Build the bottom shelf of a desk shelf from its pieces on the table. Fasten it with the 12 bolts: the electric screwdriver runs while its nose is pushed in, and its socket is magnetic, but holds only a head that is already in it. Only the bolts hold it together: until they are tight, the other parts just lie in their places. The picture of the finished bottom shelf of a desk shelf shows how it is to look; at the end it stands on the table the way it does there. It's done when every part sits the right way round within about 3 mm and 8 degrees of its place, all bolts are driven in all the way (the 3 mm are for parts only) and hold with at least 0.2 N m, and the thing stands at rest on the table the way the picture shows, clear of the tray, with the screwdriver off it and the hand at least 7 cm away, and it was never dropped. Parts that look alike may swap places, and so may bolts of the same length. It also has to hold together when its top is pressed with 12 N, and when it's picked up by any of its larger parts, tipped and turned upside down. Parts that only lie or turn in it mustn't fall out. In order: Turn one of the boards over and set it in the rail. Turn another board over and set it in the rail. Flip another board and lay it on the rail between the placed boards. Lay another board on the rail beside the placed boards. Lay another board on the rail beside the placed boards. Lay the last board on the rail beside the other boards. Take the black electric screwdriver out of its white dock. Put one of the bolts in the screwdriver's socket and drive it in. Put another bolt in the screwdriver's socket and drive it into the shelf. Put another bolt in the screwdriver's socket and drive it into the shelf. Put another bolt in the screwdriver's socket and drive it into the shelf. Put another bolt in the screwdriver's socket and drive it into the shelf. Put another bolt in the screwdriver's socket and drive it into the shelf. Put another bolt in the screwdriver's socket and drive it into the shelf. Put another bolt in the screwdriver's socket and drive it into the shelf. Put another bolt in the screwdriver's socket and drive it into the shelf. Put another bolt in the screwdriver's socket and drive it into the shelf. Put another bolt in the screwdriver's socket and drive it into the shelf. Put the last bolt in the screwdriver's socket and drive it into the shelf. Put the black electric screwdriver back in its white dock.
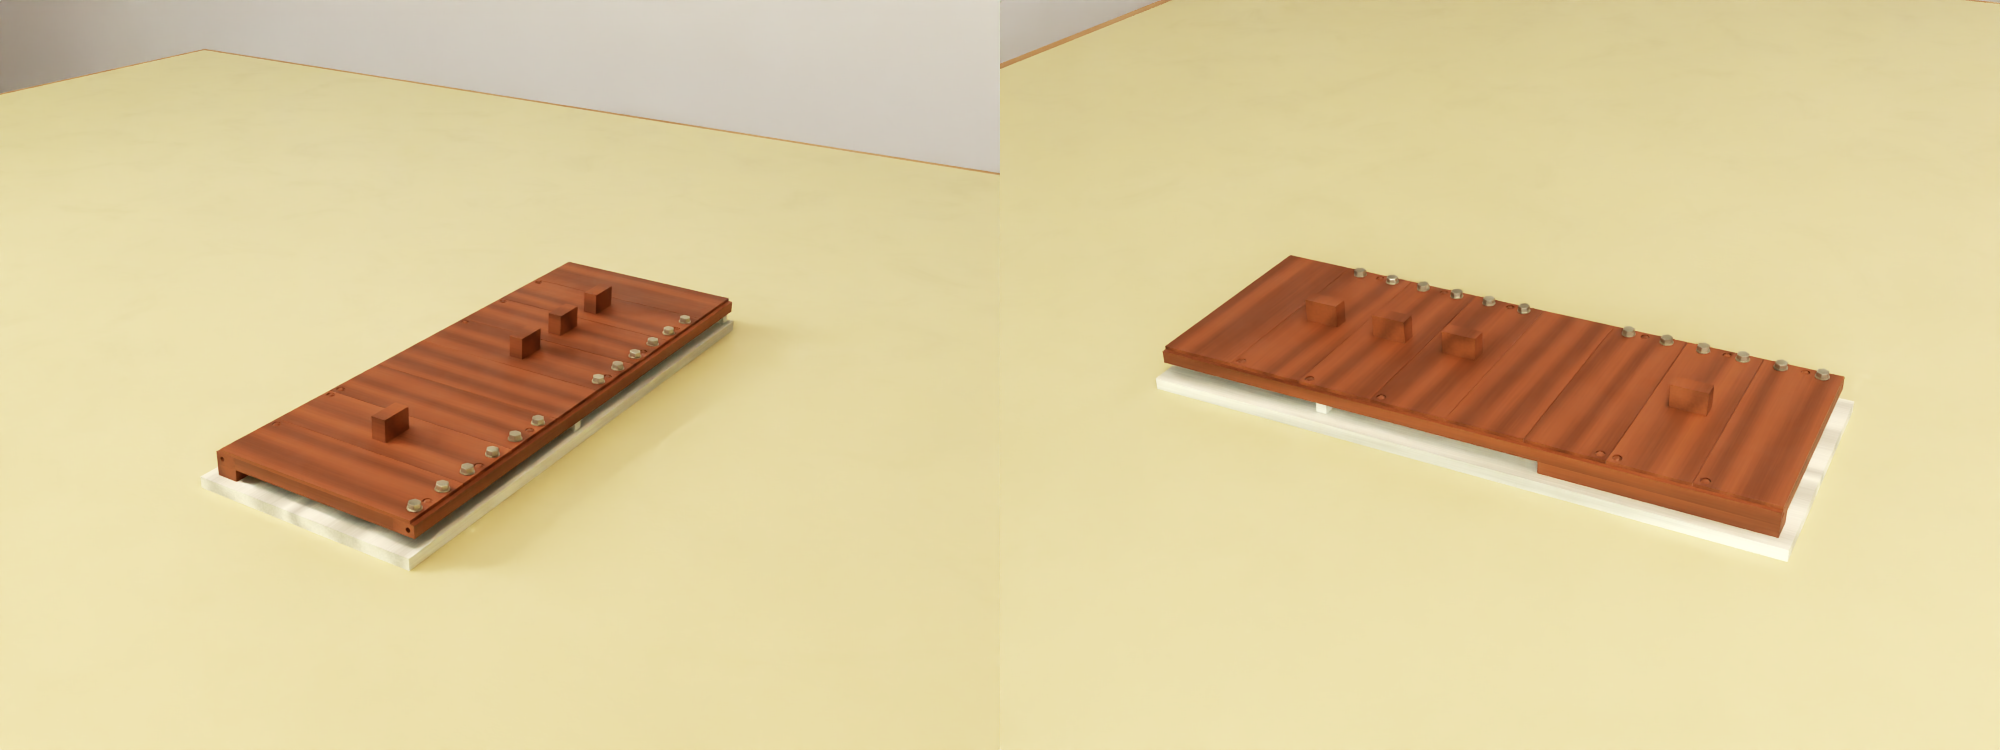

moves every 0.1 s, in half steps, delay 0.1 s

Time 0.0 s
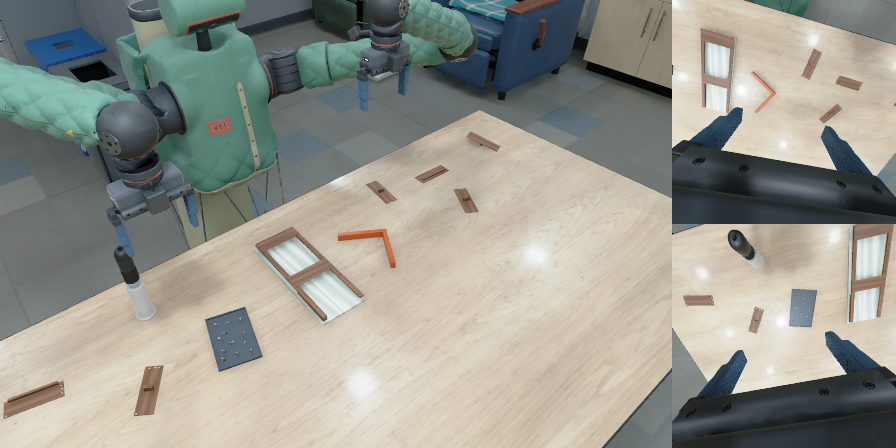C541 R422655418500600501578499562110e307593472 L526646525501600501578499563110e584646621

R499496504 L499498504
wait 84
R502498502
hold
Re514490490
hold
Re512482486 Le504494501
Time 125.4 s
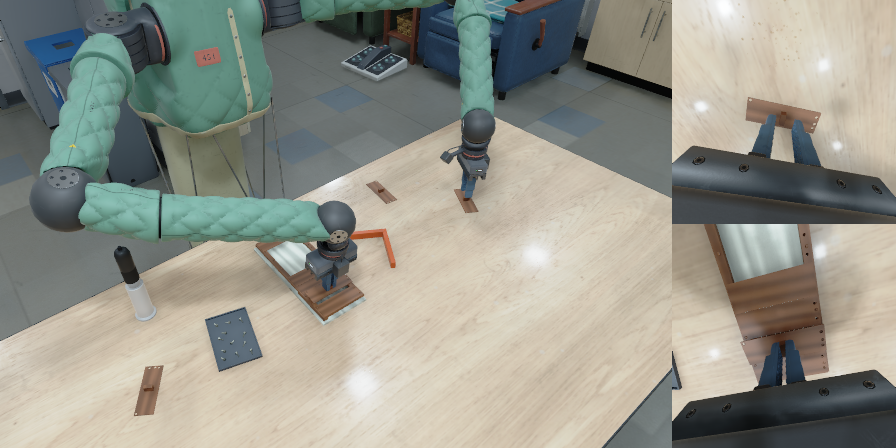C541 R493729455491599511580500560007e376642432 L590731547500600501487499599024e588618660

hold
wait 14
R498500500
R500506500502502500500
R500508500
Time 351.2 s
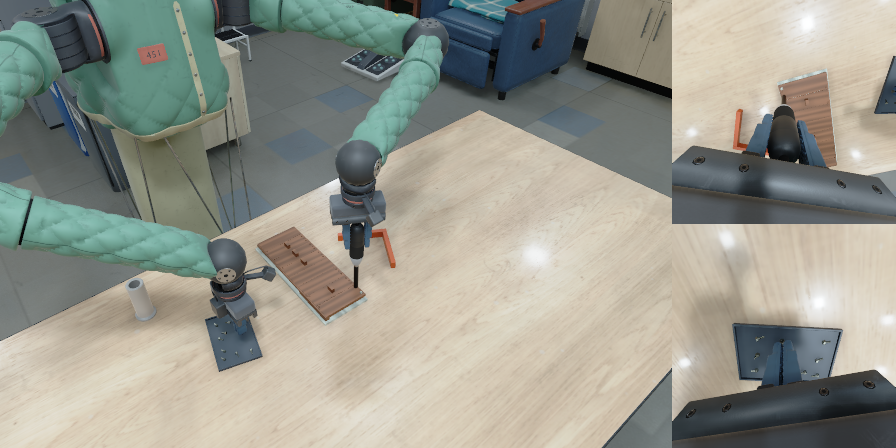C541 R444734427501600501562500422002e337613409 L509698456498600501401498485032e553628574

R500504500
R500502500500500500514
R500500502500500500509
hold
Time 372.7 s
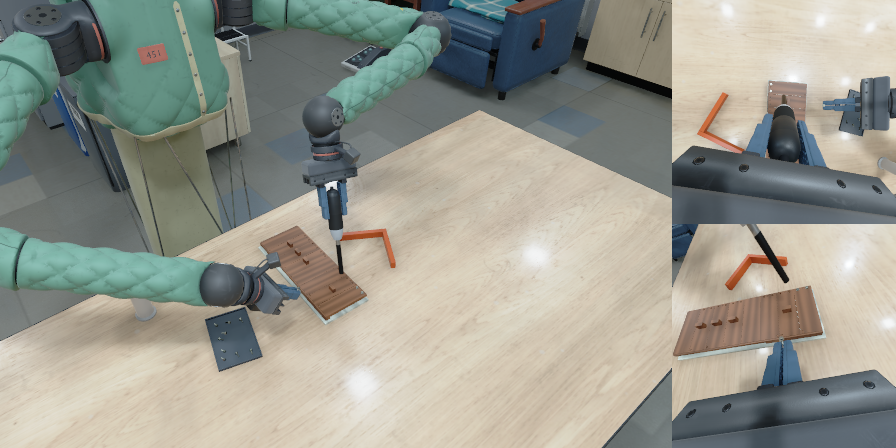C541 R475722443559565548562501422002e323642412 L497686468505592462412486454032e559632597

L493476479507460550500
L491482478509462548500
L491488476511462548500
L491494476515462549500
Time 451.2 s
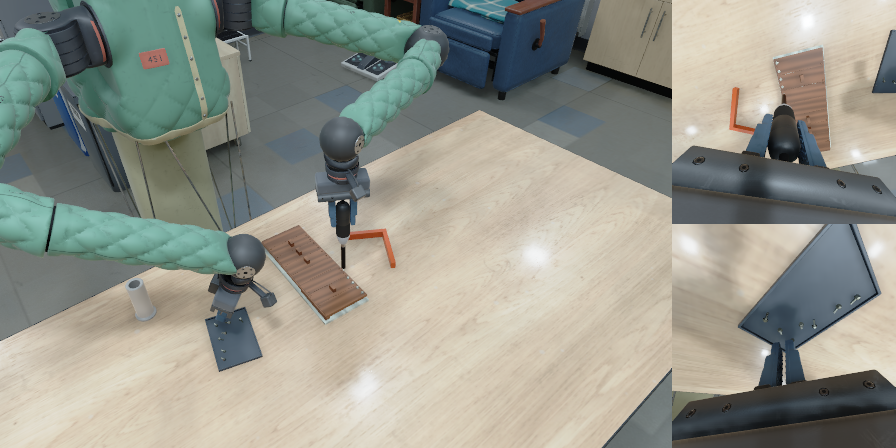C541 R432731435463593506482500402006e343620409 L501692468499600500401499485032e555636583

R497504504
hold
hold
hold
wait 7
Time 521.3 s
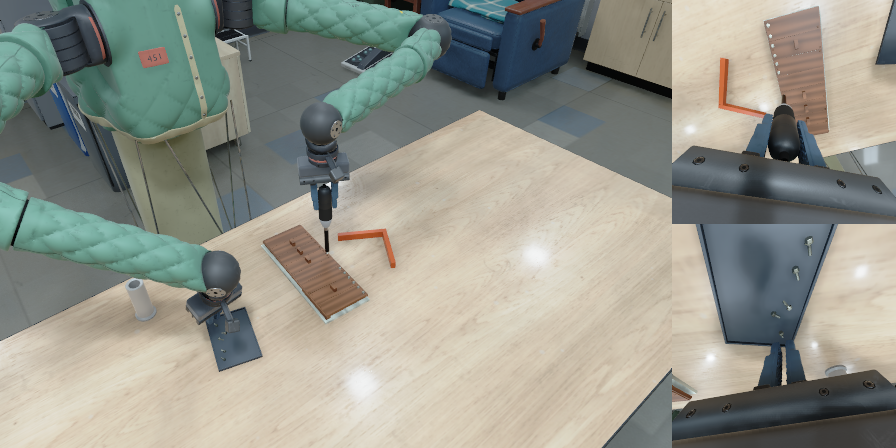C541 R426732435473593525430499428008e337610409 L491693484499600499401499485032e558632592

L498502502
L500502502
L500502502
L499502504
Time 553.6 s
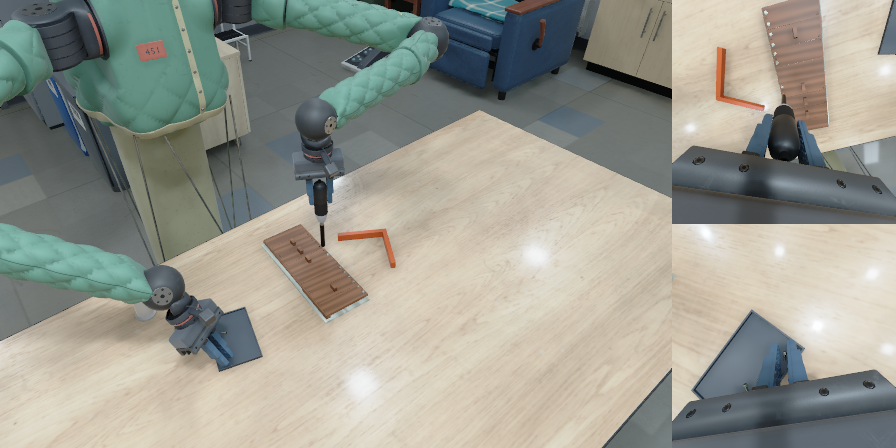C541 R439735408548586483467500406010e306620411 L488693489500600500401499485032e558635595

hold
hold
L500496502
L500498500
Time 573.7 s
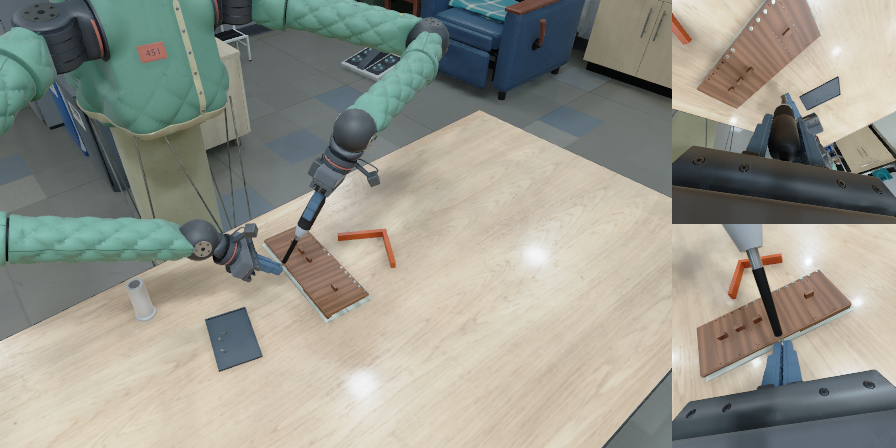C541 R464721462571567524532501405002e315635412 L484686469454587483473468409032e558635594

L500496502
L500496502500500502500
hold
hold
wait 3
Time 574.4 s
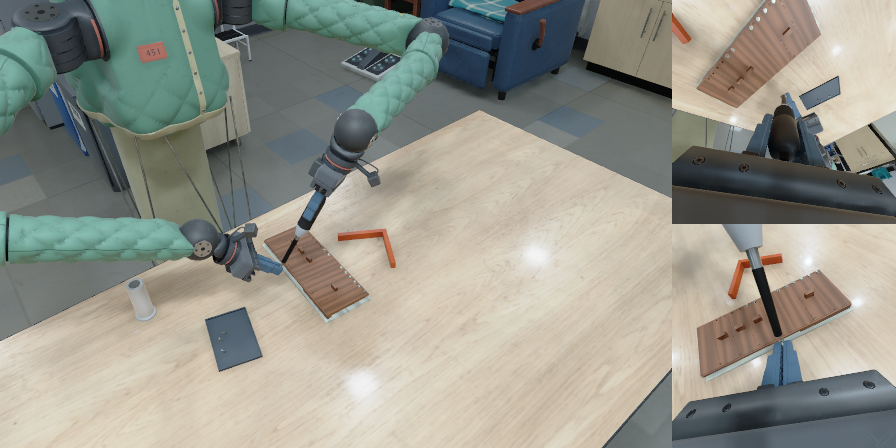C541 R464721462571567524532501405002e315635412 L484686469453587483474468409032e558635595

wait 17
L498500500
L496502497
L496502499
L496500501
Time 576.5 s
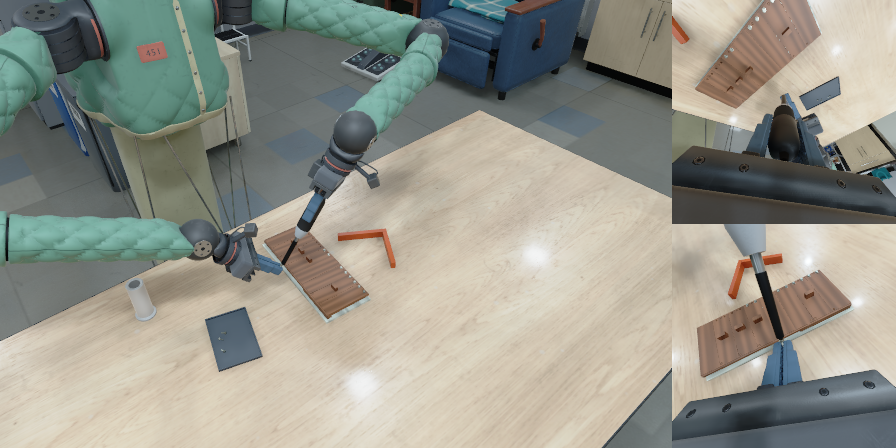C541 R464721462571567524532501405002e315635412 L483686468453587483473468409032e557636594

L496500501
L496500501496506499500
L496500501479538493500
R499494504500500498500 L495500503460574486500
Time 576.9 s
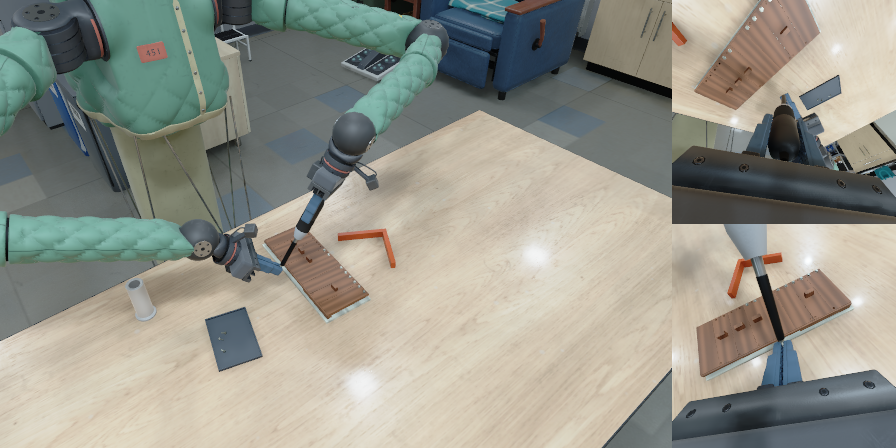C541 R464722462570567524532501405002e315635412 L483687468453587483468466411032e557636594

L497500504450592482500
L497500504448596482500
L497500504448594482500e495516495
L497500504448594482500
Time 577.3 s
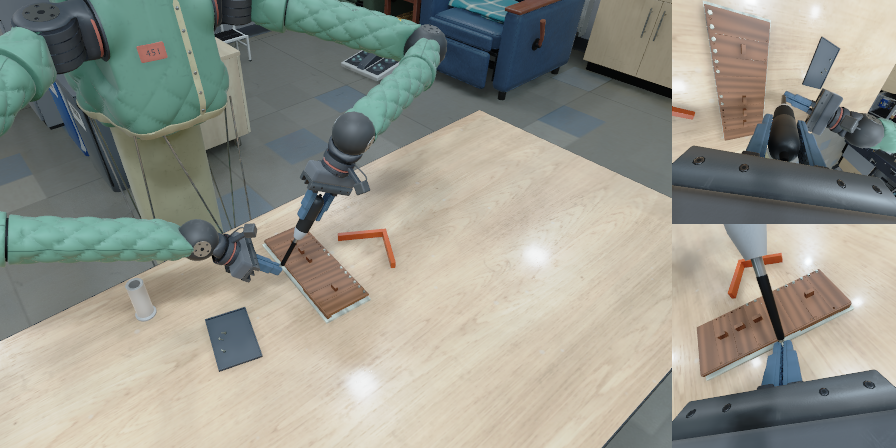C541 R463722462571567524531501405002e315635412 L482687468453587483420450467032e557640594

L499500504450594482500
L497500504448594482500
L498500502448592482500
L498500502450592482500e495516491
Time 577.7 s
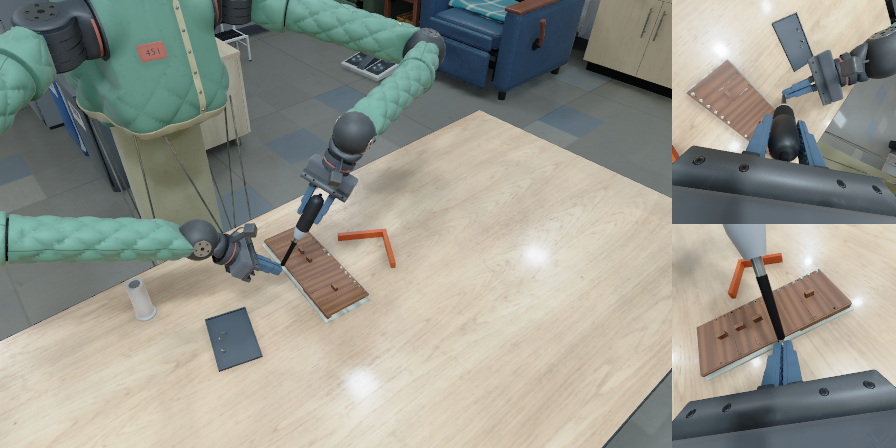C541 R464721462571567524532501405002e315635412 L482687468452586482416460536032e556642595

L500500502462574486500
L498500502481534493500
L498500502
L498500502500500500500
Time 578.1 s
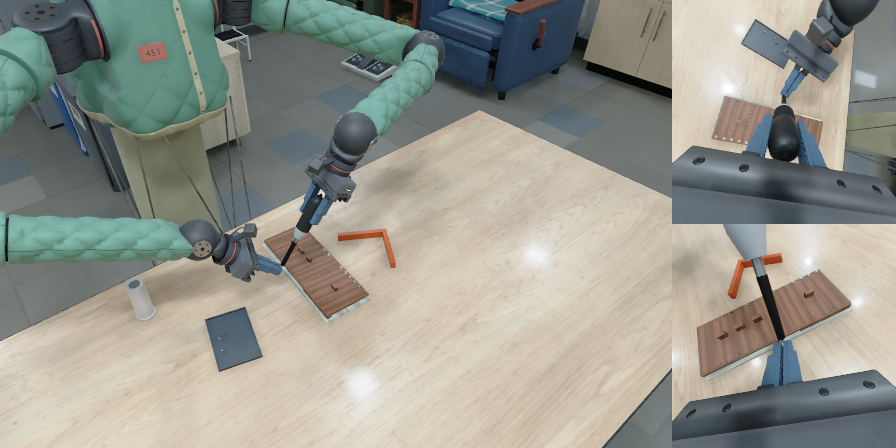C541 R464721462571567524531501405002e315635412 L482687468452586483443484581032e556644596

hold
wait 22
L499498504
L501494504
L499492504
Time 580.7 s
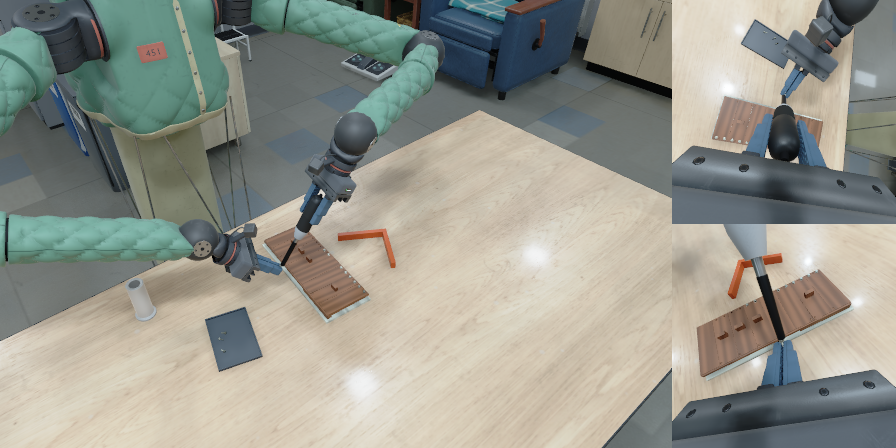C541 R464721462571567524531501405002e315635412 L482687468451586483443484581032e556644596

hold
L498496502
L498500500
L496502501
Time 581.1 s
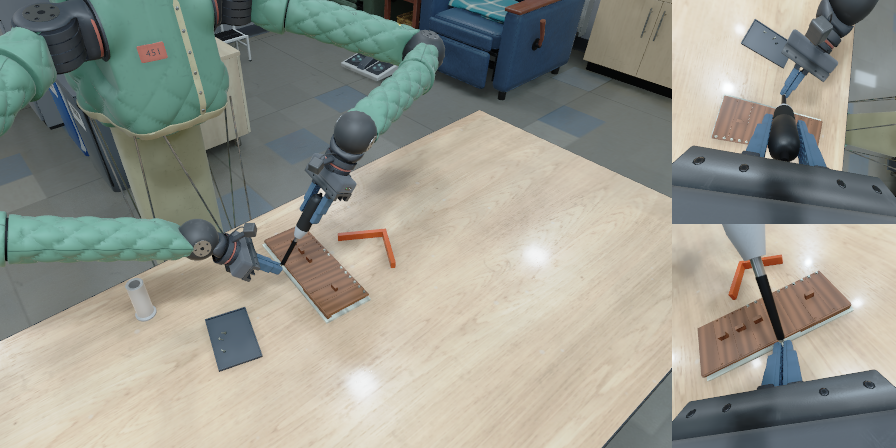C541 R464721462571566524532501405002e314635412 L482686469452586483443484580032e556644596

L496502501
L496500501514476504500
L496500501532438513500
L496500501546414517500
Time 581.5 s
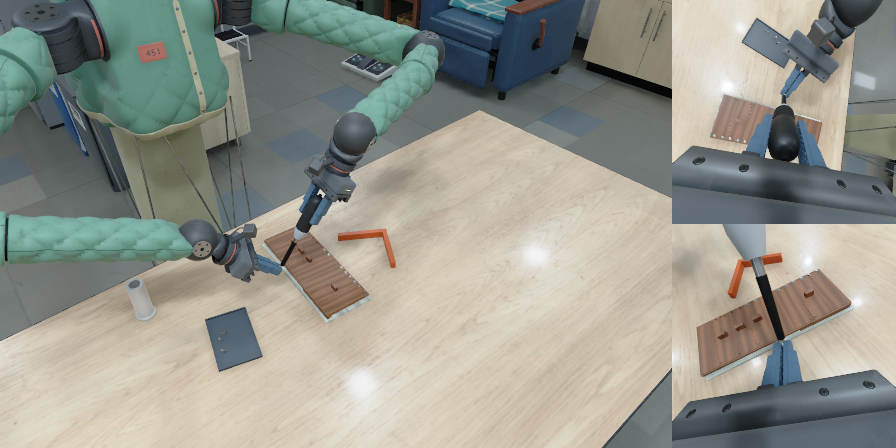C541 R463721462571567524531501405002e315635412 L482687468452586483441483579032e556644595

L498500502552404518500e500490488
L498500500552404518500
L498500500552404518500
L496500501552404518500
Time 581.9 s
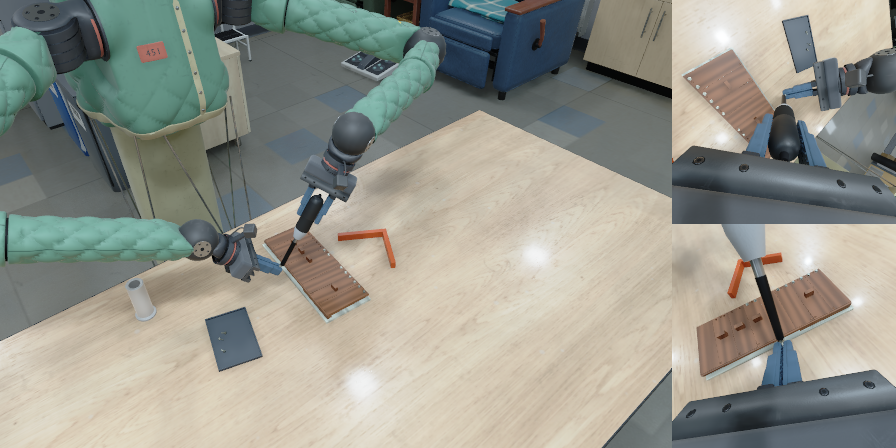C541 R463722462571567524531501405001e315635412 L482687468452586483412454511032e556641595

L498498502552404518500e500490488
L498498502552404518500
L498498502552404518500
L498500502546414517500
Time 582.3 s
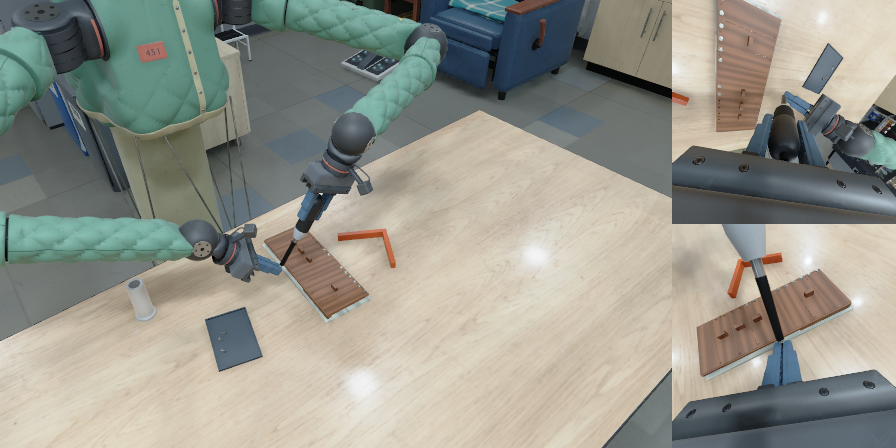C541 R463722462571567524531501405001e315635412 L482687468453587483438454436032e557638594

L498500502527450510500
L498500502510482503500
hold
hold
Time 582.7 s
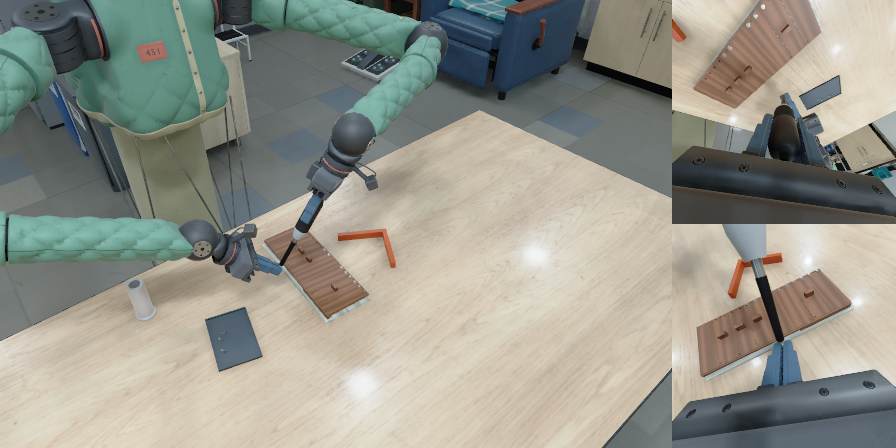C541 R463722462571567524531501405002e315635412 L482687468453587483473468409032e557637594

hold
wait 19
L503488505
L513474506
L519460509e504480501
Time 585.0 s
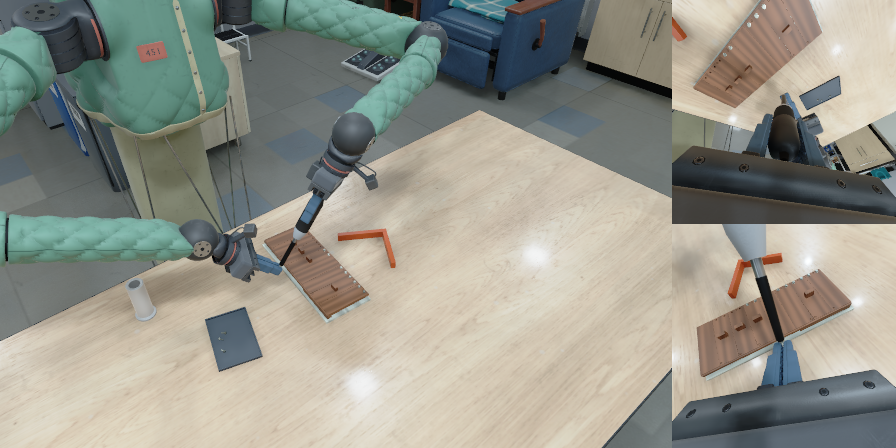C541 R464721462571566524532501405002e315635412 L483687468453587483474468409032e557637594

L523450510
R500500502 L521454509
L519462507
L512476504
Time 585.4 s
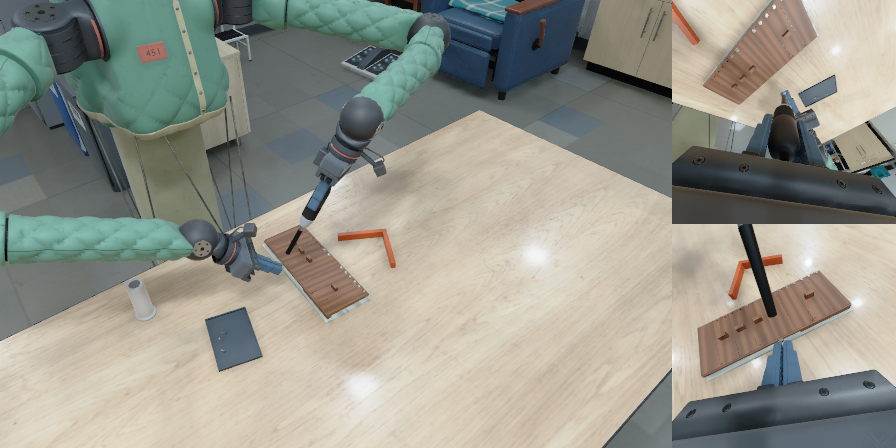C541 R464721462571566524532501405002e315635412 L486679469453587483474468409032e559632597

R499498504
hold
hold
hold
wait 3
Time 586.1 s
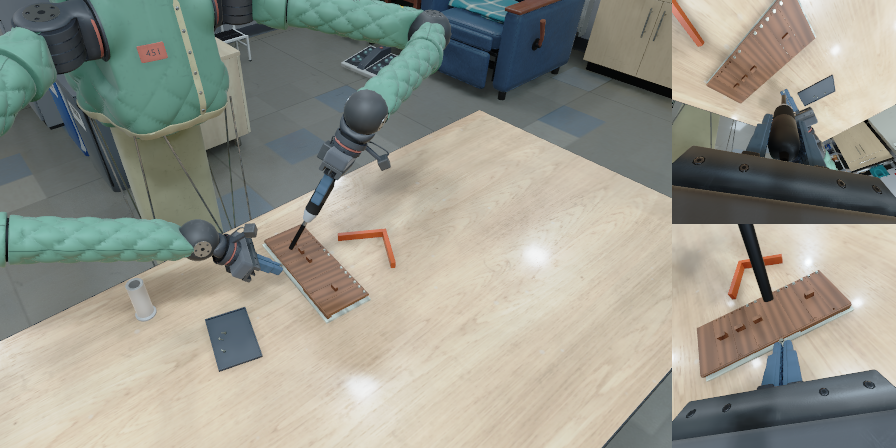C541 R464721462571566524532501405002e315635412 L489676470453587483474468409032e559631597

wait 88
R492502497500500502500
R482508485497498504500
R468510469490496515500e507462493
R454504455479492531500e516444490
R447496447469486546500
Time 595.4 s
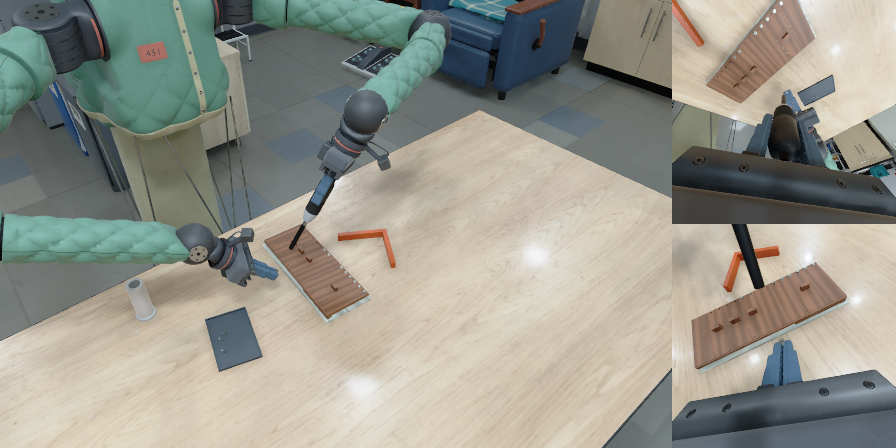C541 R460723458568570523533499405002e313632411 L489676470453587483474468409032e559631597

R445492447466482553500 L499496504
R445490447467482556500
R447492447469482556500e576428493
R453502450471480556500 Le498506490
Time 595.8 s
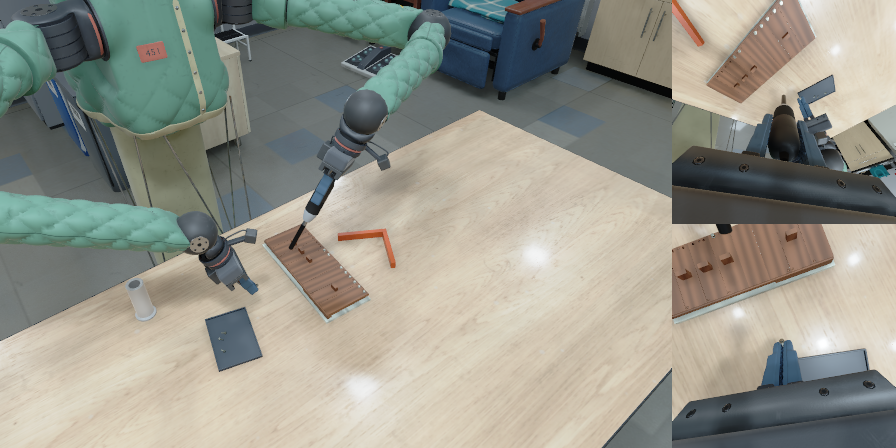C541 R450723447541590512543492410002e320615409 L488676470453587483474468409032e559631597

R458518457473480559500e613456499
R468538473478482553500 Le498514490
R488536488484488538500e608496507
R494544499490492525500 Le498512490
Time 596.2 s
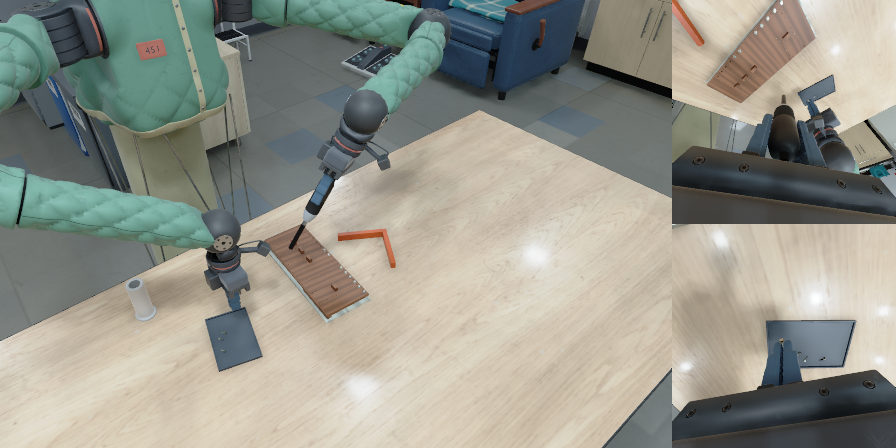C541 R441726437501600496558496419002e338605409 L488676470453587483474468409032e559630597

R500528500494496511500
R493524503e512544502
R498506500e496538499 Le498502488
R496506501
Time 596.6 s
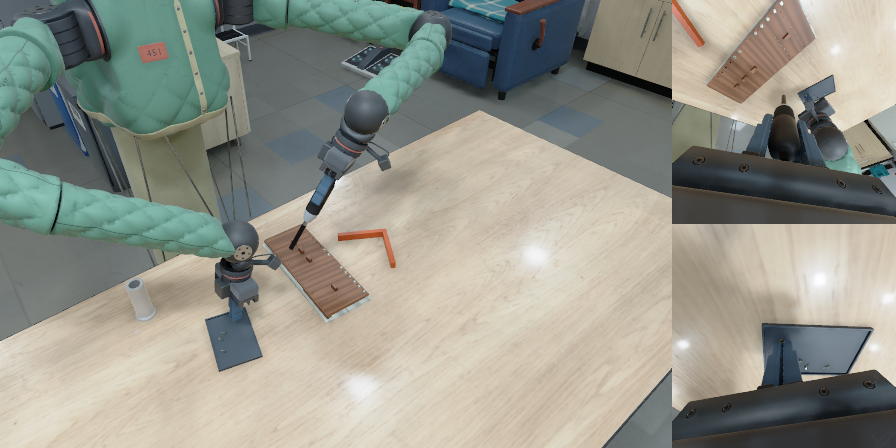C541 R440734436486598490562501422002e347609409 L489676470453587483474468409032e559632597

R500502500
R500506502500500500514
R500500502500500500509
hold
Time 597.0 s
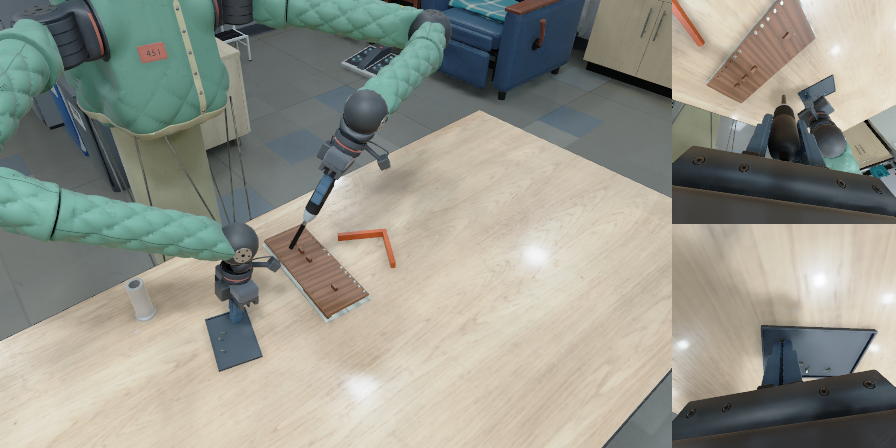C541 R440736436486599490562501422002e346612409 L489676470453587483474468409032e559631598

R498498502
hold
hold
R500492502
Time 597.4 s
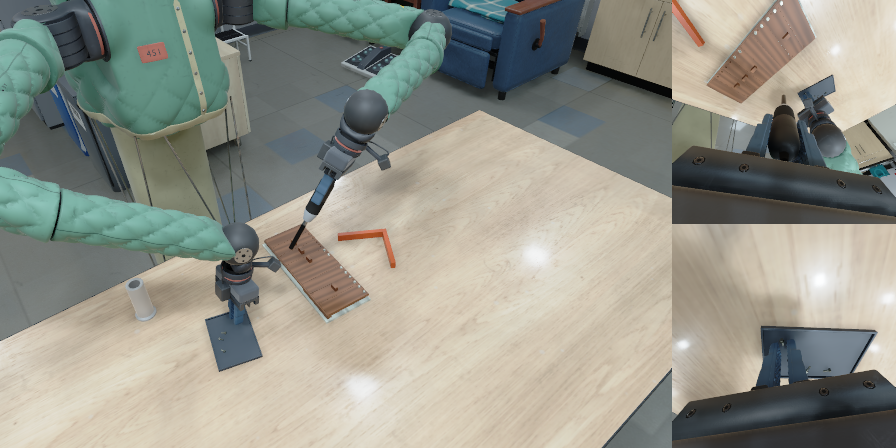C541 R440736436486599490562501422011e346612409 L489676470453587483474468409032e559631597

R500484502
R498482502505500491500
R496488499518500474500
R494494499520502473503
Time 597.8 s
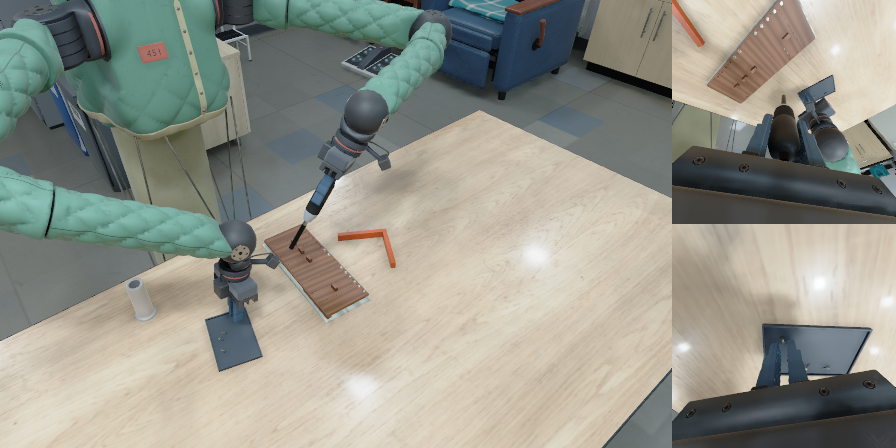C541 R440733437491599493562500422011e344611409 L489676470453587483474468409032e559631597

R494496499510502485500
R500496500503500494495
hold
R500498502
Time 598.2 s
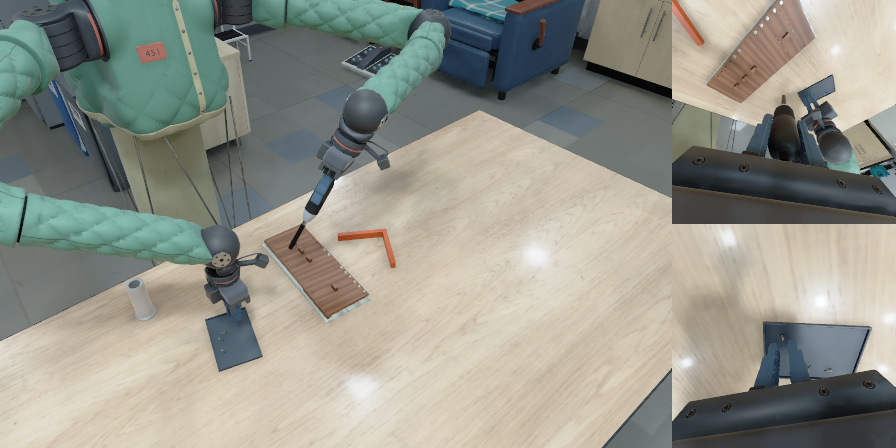C541 R439733436501600501562500421007e333614408 L488676470453587483474468409032e559631598

hold
hold
hold
hold
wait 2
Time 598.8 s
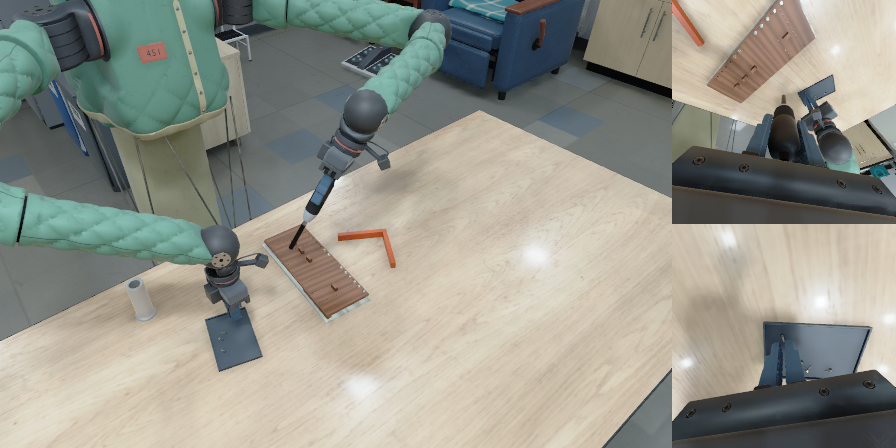C541 R439733436501600501562500421007e333614408 L489676470453587483474468409032e559631597

hold
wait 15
R498500502500504500500
R498506502500510500500
R498506502500510500500
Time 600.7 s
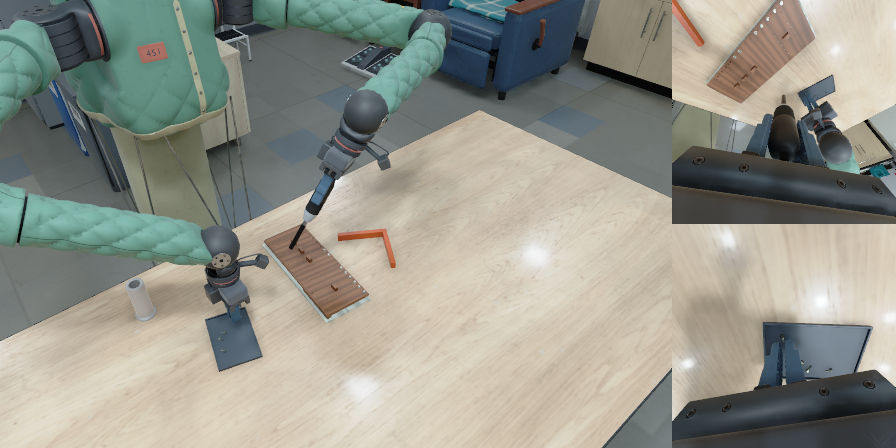C541 R439733436501600501561500421007e333614408 L489676470453587483474468409032e559631597

R498504502
R498504502
R497504504
R499502504
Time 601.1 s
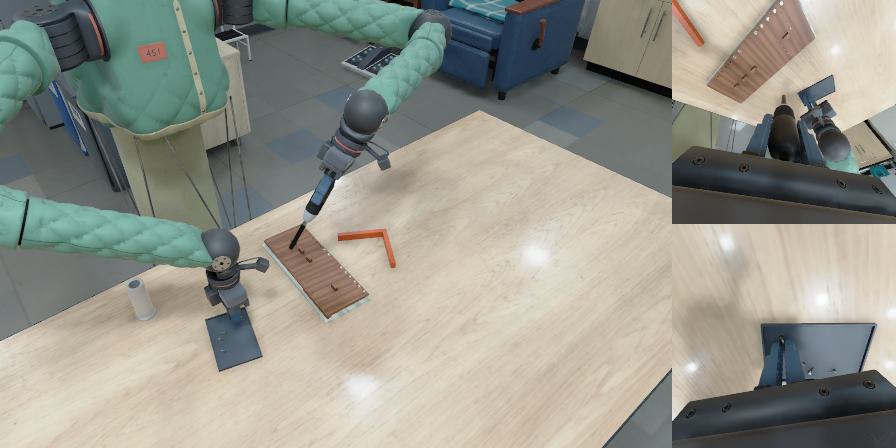C541 R439735436501600501557500418007e333616409 L489676470453587483474468409032e559631597

R500502502
R500502502
R498502502
R498502502
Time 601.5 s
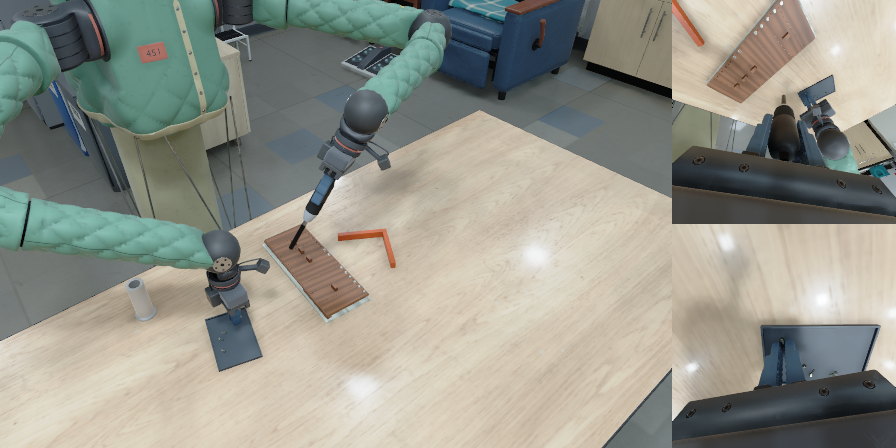C541 R439736436501600501557500418007e333616409 L489676470453587483474468409032e559631597

hold
R498498502498500500494
hold
hold
hold
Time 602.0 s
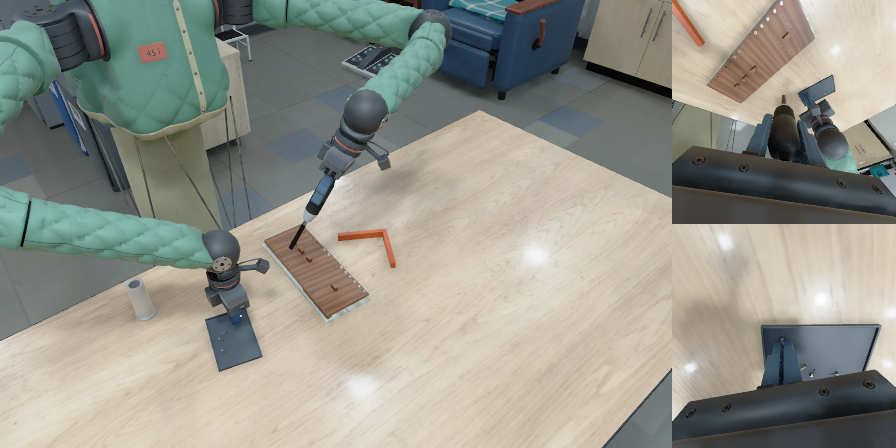C541 R439736436501600500557499418001e333617409 L489676470453587483474468409032e559631597

hold
hold
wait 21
R500496502
R501482504502500500500 L495500505498500498500
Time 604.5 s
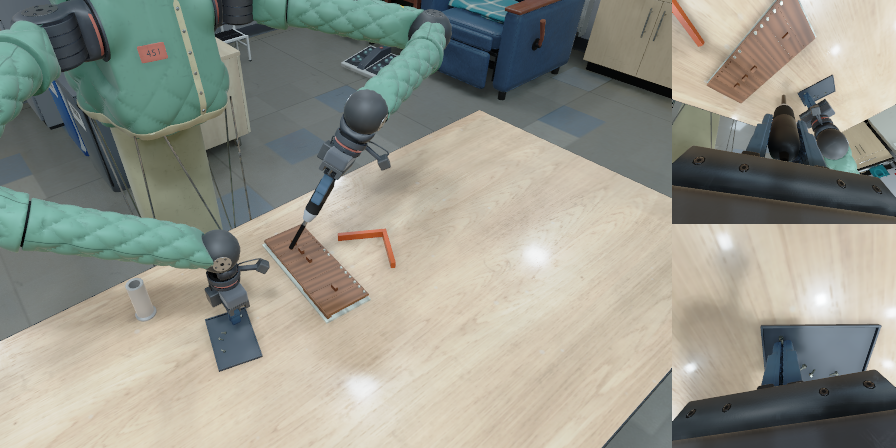C541 R439736436501600500557499418002e333617409 L489676470453587483474468409032e559631597

R507464509503500496500 L490504511496498497500
R521456523513498484500 L485506516492498497500
R536458542527496470500 L481508517489498494500
R546466554535496457500e453540503 L479512517487496494500
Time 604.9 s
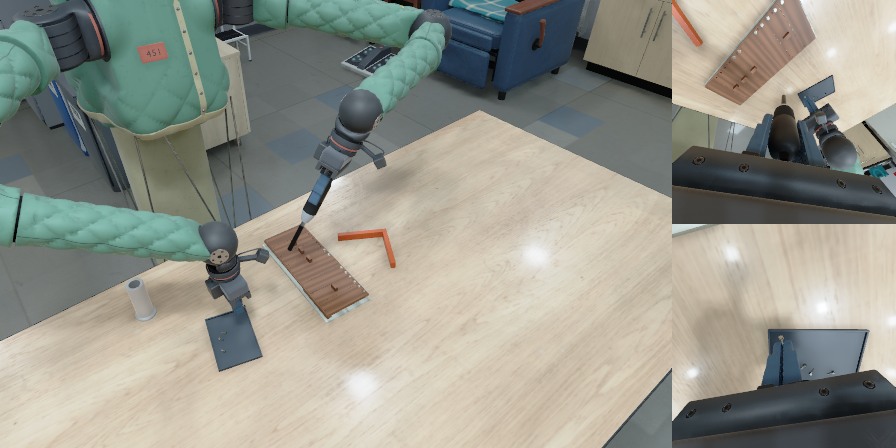C541 R443730440509599507558500419002e330615409 L487678472455587479474465410032e559631600

R554474559540498450500 L479514515487496494500
R556480559540498450500 L482514511489496494500
R558480557538498451500 L484512510489498494500
R553484551533498457500e481578515 L489512506492498497500
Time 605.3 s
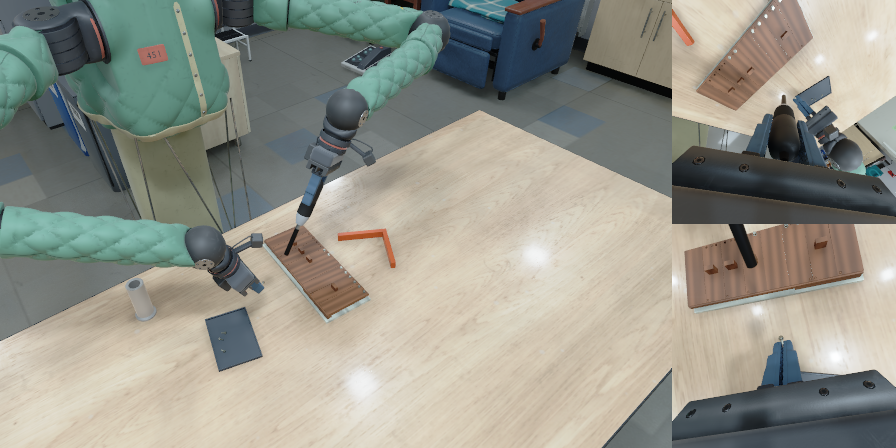C541 R454724452541585534561502421002e319625410 L483681475461587470475458413032e560634604

R544486545526498463500 L493510503
R535488538518500474500 L494508499
R524494528510500485500 L494508499
R516492517 L494500499
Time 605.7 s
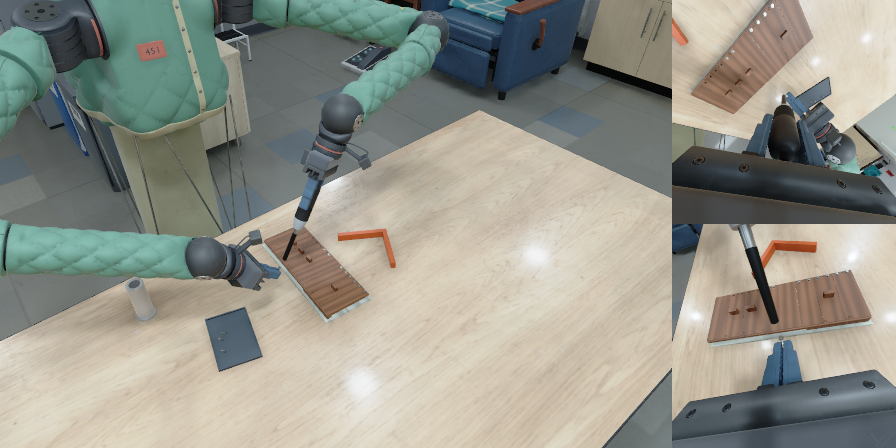C541 R463722460558567547562502421002e316638412 L481685475462587468475457413032e559634605

L496500499
hold
R498496502 L498498502
hold
hold
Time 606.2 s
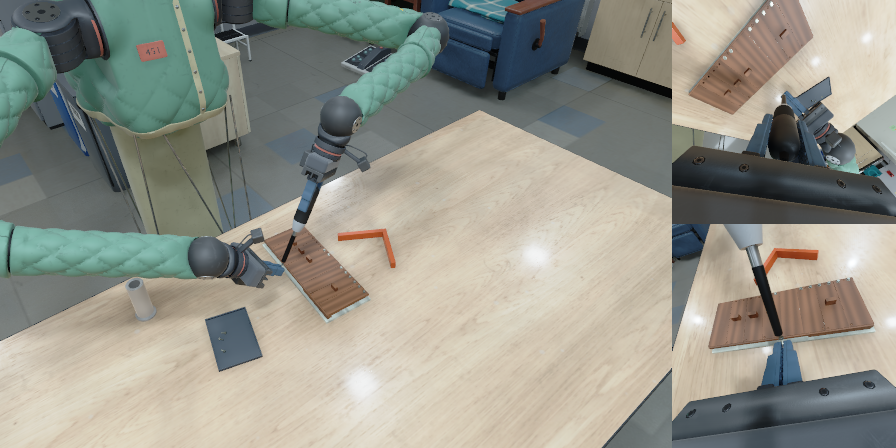C541 R464721461559566548562501422002e316640413 L481685474461587468475457414032e559635604

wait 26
L500500500
L500502500
L498502500
L496502499
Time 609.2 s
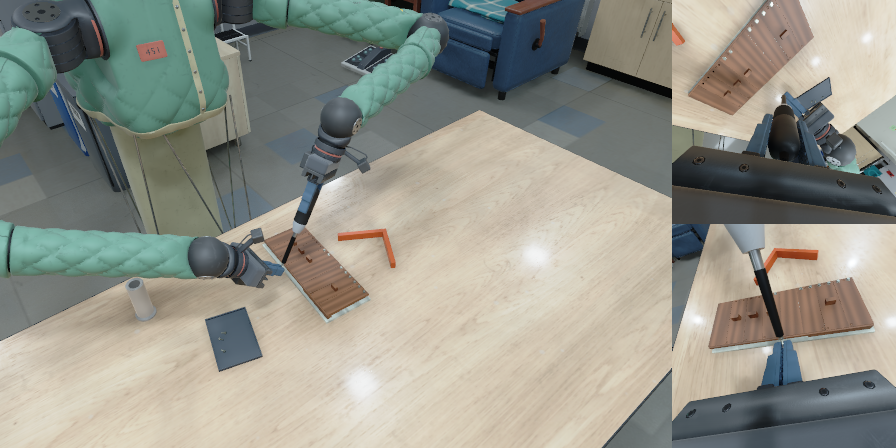C541 R464721461559566548562501422002e316640413 L481686474461587468475457413032e559635604

L496502499
L498502502489520492500
L497500504473558478500
L497500504462584468500
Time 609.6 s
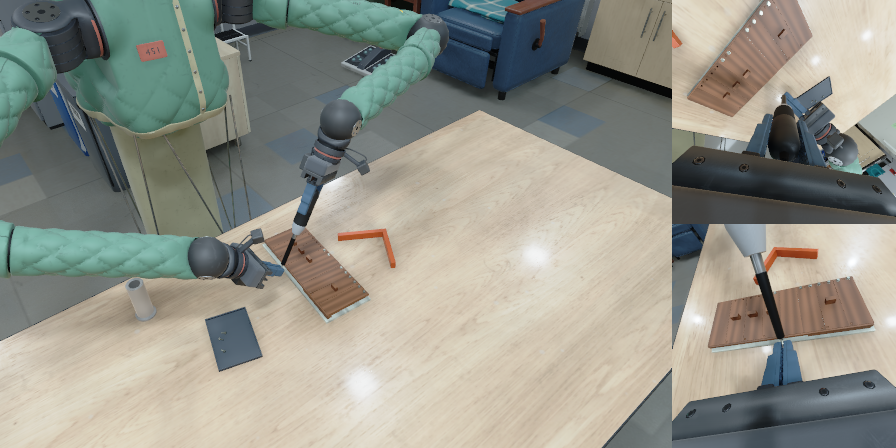C541 R464722461558566547562501422002e316640413 L480687474461586468469455417032e559636604

L498500502459592465500
L498500502457594465500e499502492
L498500502459592465500
L500500502459592465500
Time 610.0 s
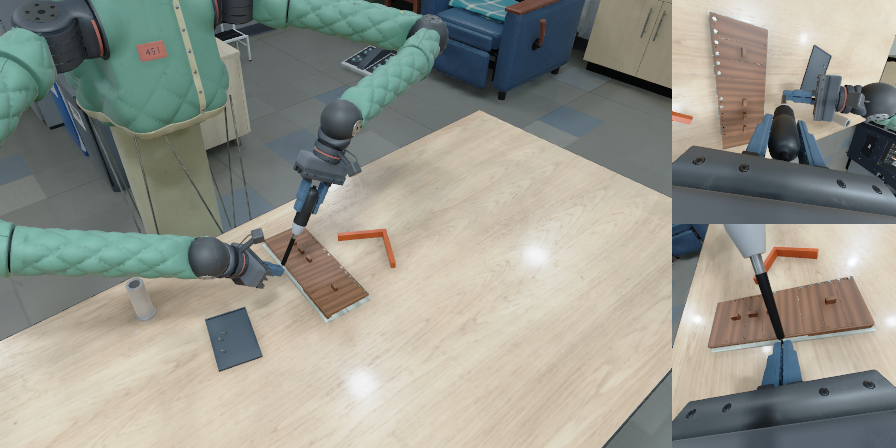C541 R464722461558566547562501422002e316640413 L480687474460586467418451471032e559636605

L500498502457594467500
L500498502457594465500e499502494
L500498502457594465500
L500498502460586468500
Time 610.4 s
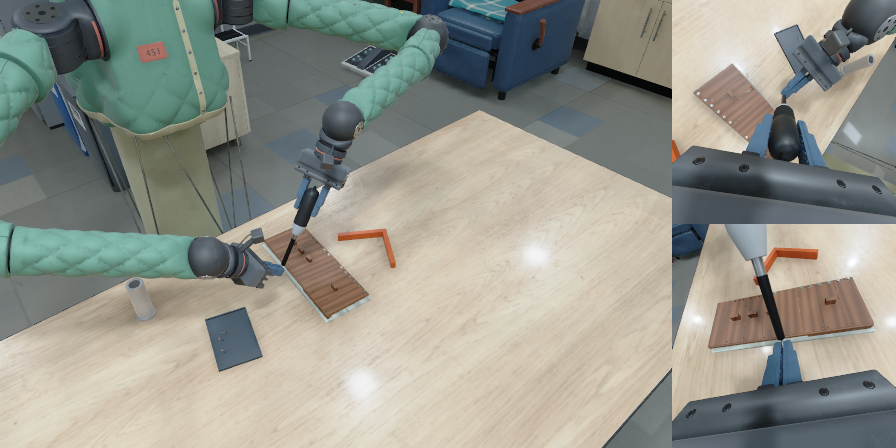C541 R464722461558566547562501422002e316640413 L480687474459585467414476546032e559636605

L498498502475554480500
L498496502491522493500
hold
L500498502500500500500
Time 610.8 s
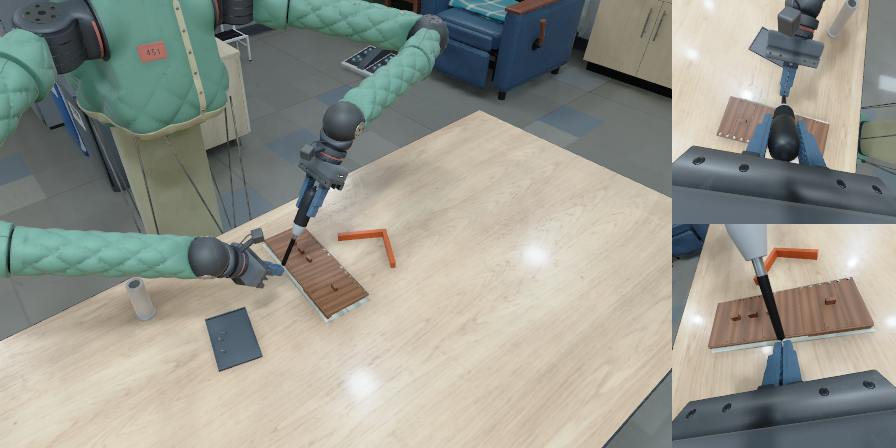C541 R464722461558566547562501422001e316640413 L480687474459585468439500579032e559637605

hold
hold
L498496502
hold
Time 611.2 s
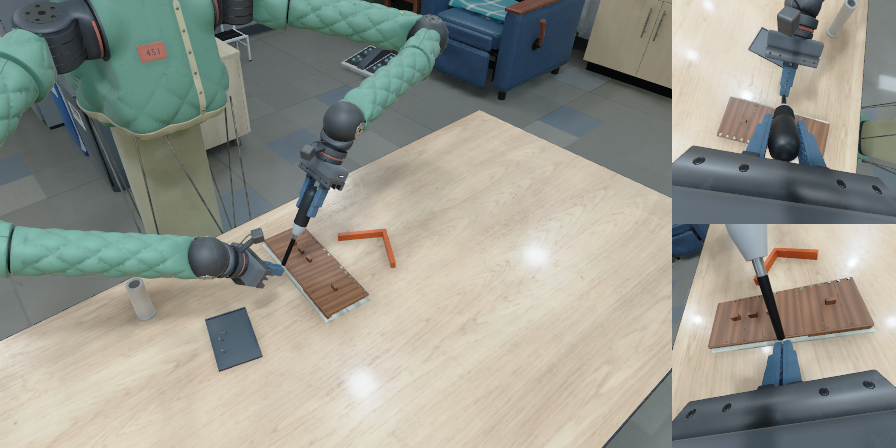C541 R464722461558566548562501422001e316640413 L480687474458585468439500579032e559637605

hold
hold
hold
hold
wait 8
